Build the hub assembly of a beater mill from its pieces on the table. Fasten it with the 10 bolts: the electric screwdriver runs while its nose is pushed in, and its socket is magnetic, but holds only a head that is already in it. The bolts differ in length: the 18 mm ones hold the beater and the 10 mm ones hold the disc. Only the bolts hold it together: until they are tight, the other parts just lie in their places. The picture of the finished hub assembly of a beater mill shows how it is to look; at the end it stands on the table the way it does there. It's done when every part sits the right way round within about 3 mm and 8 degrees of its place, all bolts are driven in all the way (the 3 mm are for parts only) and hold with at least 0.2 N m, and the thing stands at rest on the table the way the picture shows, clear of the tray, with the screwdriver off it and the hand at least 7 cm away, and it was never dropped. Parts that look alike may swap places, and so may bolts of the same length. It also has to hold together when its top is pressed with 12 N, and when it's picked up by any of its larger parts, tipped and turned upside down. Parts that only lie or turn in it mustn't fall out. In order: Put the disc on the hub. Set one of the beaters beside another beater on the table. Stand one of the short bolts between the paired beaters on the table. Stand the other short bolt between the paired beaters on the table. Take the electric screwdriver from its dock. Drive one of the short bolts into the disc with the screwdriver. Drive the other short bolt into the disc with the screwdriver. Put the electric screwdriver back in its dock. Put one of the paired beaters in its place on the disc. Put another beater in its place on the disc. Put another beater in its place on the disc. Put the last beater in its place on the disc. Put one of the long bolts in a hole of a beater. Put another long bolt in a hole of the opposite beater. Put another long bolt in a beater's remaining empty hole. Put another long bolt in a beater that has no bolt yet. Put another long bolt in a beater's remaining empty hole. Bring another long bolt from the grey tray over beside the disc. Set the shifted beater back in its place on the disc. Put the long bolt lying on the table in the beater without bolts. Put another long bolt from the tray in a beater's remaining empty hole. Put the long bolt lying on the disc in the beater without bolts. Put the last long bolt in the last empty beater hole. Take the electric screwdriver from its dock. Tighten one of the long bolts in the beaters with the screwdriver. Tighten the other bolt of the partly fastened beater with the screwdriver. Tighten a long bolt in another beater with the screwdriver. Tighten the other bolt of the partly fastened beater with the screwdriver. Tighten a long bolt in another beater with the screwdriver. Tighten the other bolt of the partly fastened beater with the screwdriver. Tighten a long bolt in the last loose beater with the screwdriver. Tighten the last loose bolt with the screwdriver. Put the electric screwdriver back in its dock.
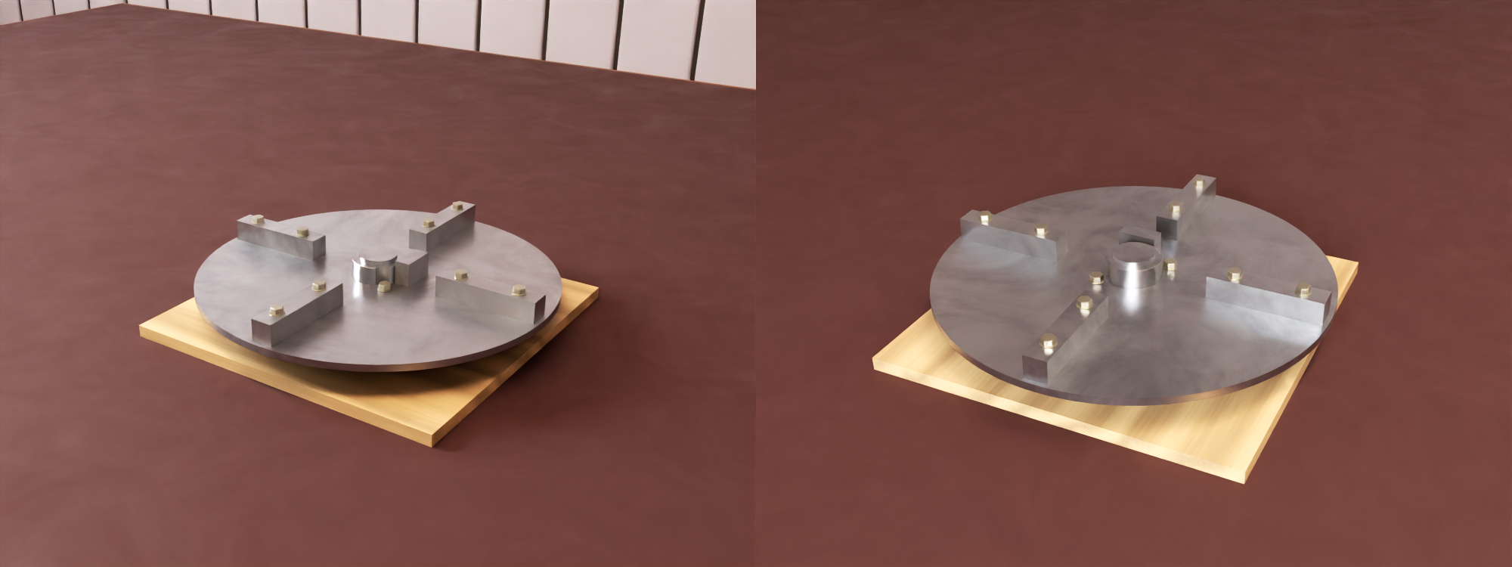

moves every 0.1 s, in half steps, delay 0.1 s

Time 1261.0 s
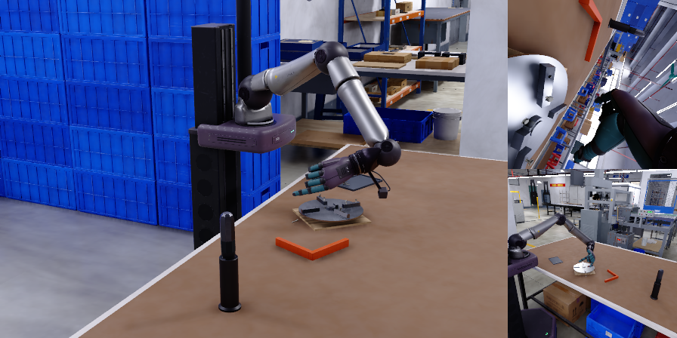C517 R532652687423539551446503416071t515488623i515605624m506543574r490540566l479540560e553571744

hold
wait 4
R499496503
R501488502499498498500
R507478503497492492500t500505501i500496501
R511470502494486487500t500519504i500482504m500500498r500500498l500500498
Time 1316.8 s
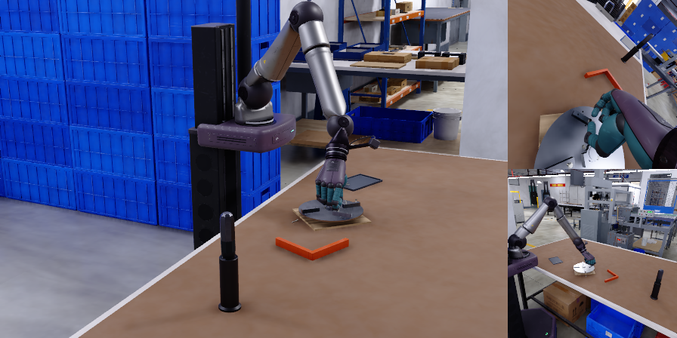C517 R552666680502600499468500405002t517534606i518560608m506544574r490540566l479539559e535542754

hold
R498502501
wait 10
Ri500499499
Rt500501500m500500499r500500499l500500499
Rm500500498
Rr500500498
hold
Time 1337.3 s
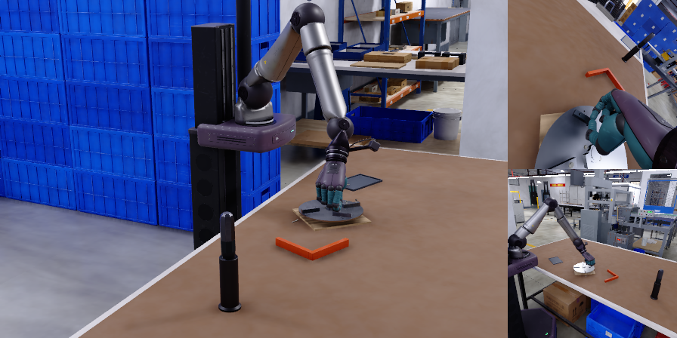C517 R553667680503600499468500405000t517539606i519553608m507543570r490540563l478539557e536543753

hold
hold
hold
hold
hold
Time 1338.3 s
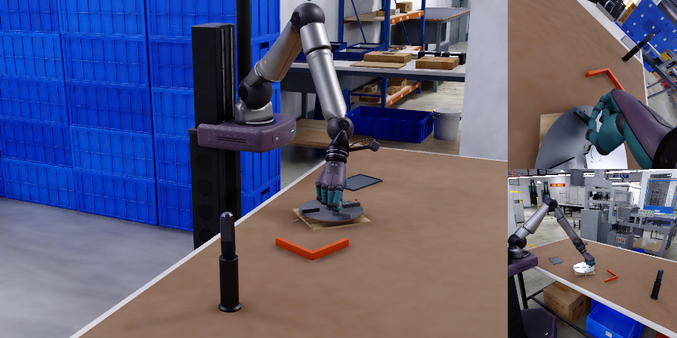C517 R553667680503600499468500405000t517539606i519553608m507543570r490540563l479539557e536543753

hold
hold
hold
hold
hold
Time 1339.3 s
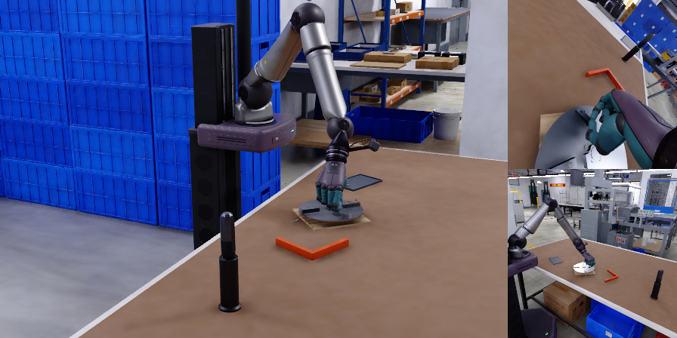C517 R553667680503600499468500405000t517539606i519553608m507543570r490540563l478539557e536543753

hold
hold
R498498501
hold
R498496501t501501500
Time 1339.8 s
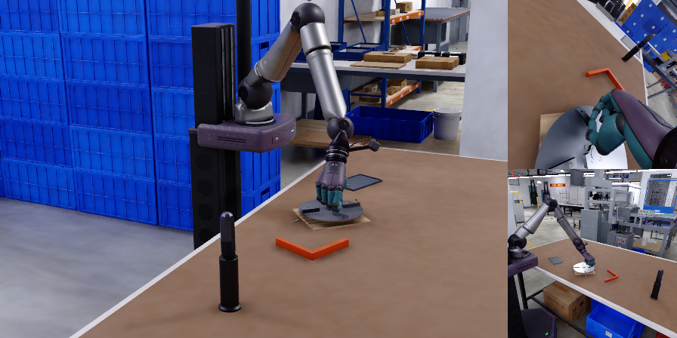C517 R553667680503600499468500405000t517539606i519553608m507543570r490540563l478539557e536543753

hold
hold
hold
R498496501
hold
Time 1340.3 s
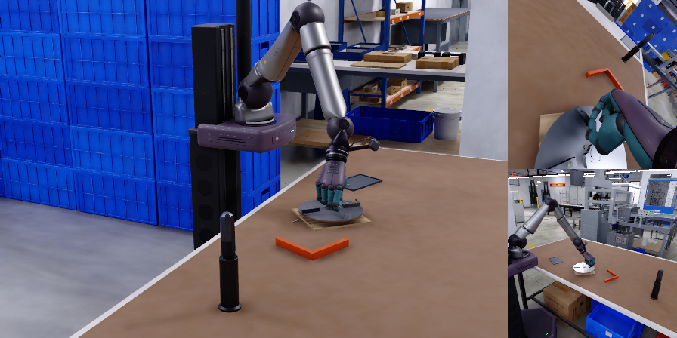C517 R552667680503600499468500405000t518539606i519553608m507543570r490540563l478539557e536543753

R498496501
hold
R500496500
hold
hold
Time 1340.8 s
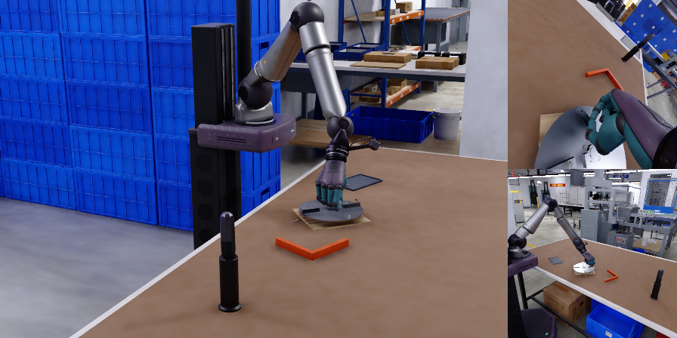C517 R552667680503600499468500405000t518539606i519553608m507543570r490540563l479539557e536543754

R498496501
hold
hold
R498496501
hold
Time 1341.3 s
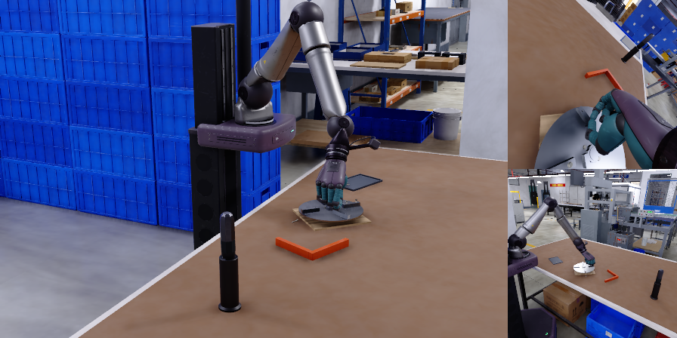C517 R553666680503600499468500405000t518539606i519553608m507543570r490540563l479539557e536542754

hold
hold
hold
hold
hold
hold
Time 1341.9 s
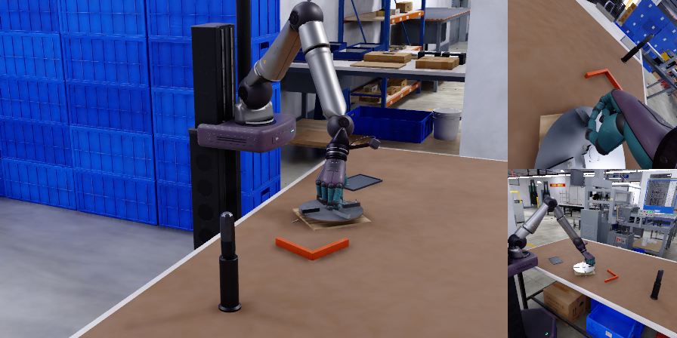C517 R553666680503600499468500405000t518539606i519553608m507543570r490540563l479539557e535542754

hold
hold
hold
hold
hold
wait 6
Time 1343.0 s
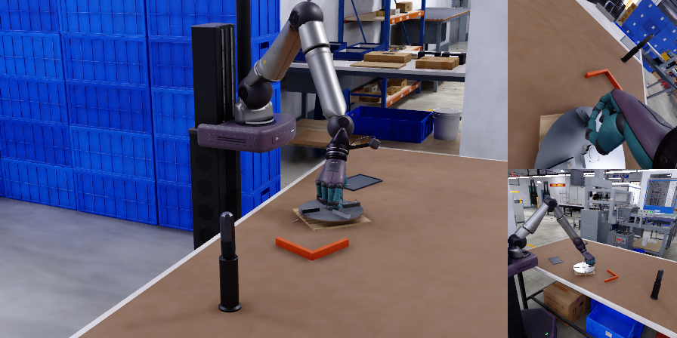C517 R553666680503600499468500405000t518539606i519553608m507543570r490540563l479539557e535542754

hold
hold
hold
hold
hold
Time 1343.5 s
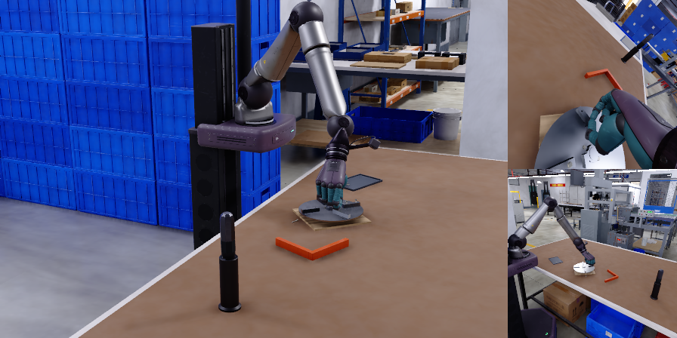C517 R553666680503600499468500405000t518539606i519553608m507543570r490540563l479539557e535542754

hold
hold
hold
hold
hold
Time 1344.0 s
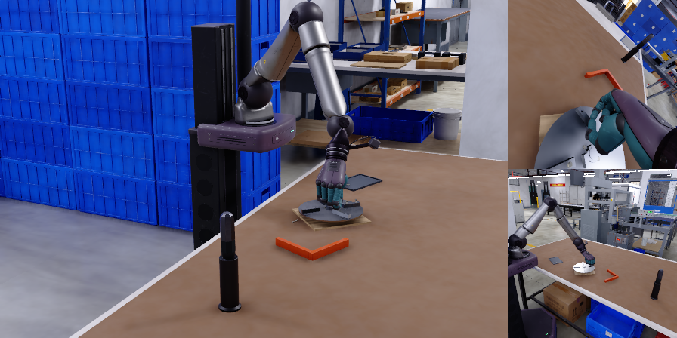C517 R553666680503600499468500405000t518539606i519553608m507543570r490540563l479539557e535542754

hold
hold
hold
hold
hold
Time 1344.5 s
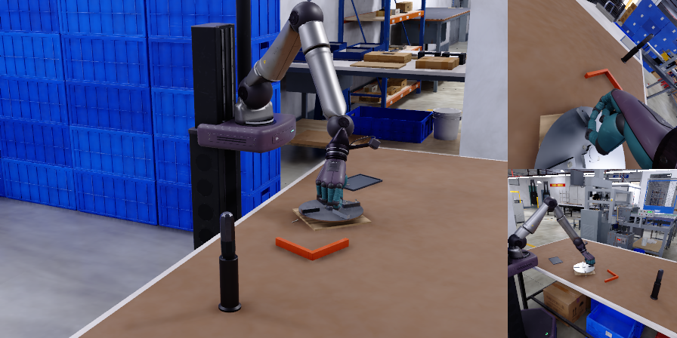C517 R553666680503600499468500405000t518539606i519553608m507543570r490540563l479539557e535542754

hold
hold
hold
hold
hold
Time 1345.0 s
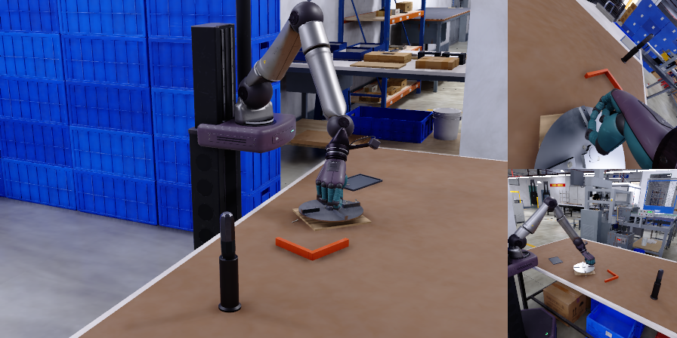C517 R553666680503600499468500405000t518539606i519553608m507543570r490540563l479539557e535542754

hold
hold
hold
hold
hold
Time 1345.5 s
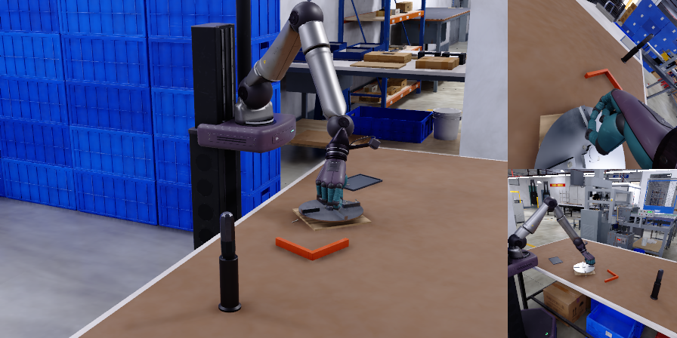C517 R553666680503600499468500405000t518539606i519553608m507543570r490540563l479539557e535542754

hold
hold
hold
hold
hold
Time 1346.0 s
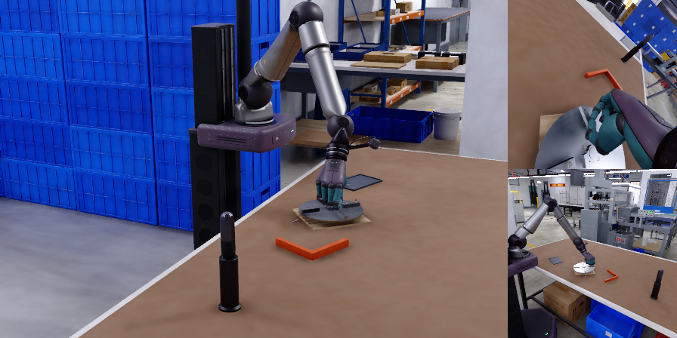C517 R553666680503600499468500405000t518539606i519553608m507543570r490540563l479539557e535542754

hold
hold
hold
hold
hold
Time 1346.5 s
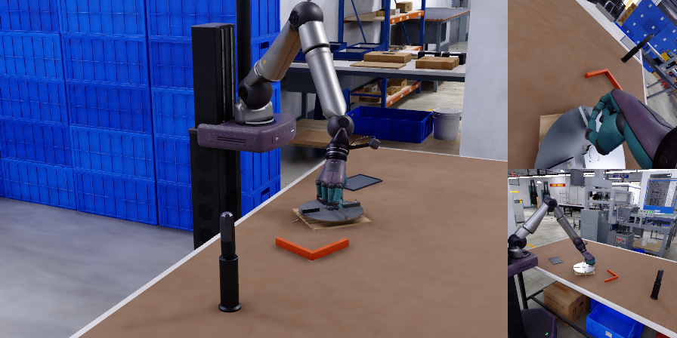C517 R553666680503600499468500405000t518539606i519553608m507543570r490540563l479539557e535542754

hold
hold
hold
hold
hold
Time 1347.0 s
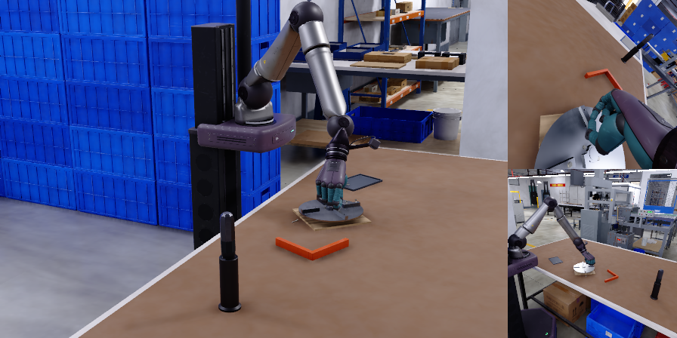C517 R553666680503600499468500405000t518539606i519553608m507543570r490540563l479539557e535542754

hold
hold
hold
hold
hold
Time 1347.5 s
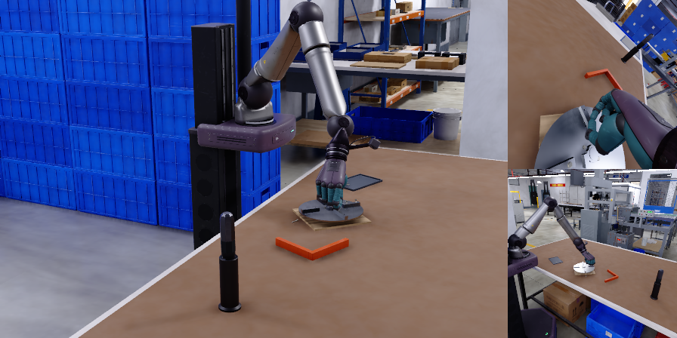C517 R553666680503600499468500405000t518539606i519553608m507543570r490540563l479539557e535542754

hold
hold
hold
hold
hold
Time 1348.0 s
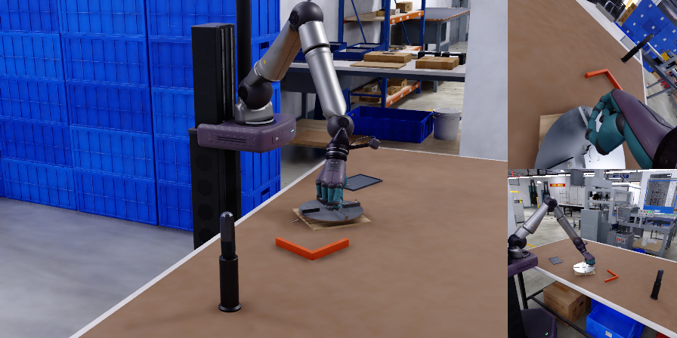C517 R553666680503600499468500405000t518539606i519553608m507543570r490540563l479539557e535542754

hold
hold
hold
hold
hold
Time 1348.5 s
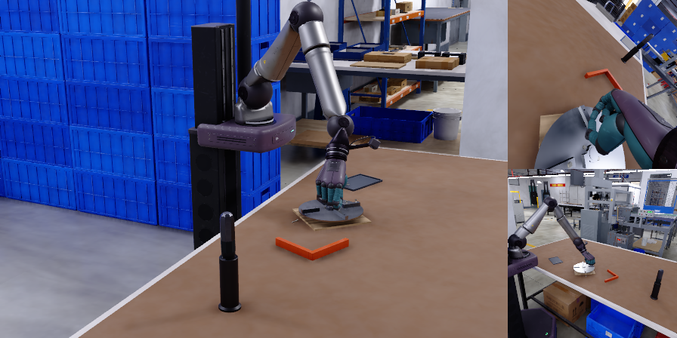C517 R553666680503600499468500405000t518539606i519553608m507543570r490540563l479539557e535542754

hold
hold
hold
hold
hold
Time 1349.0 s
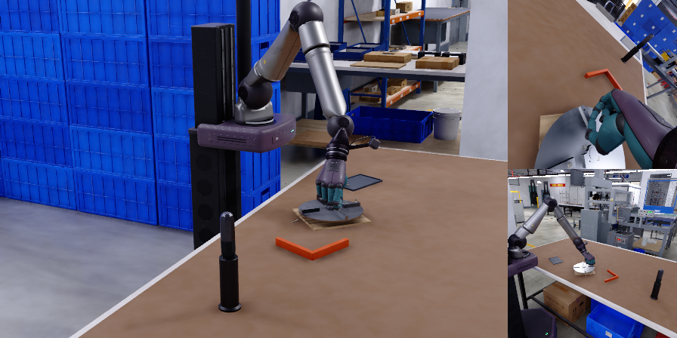C517 R553666680503600499468500405000t518539606i519553608m507543570r490540563l479539557e535542754

hold
hold
hold
hold
hold
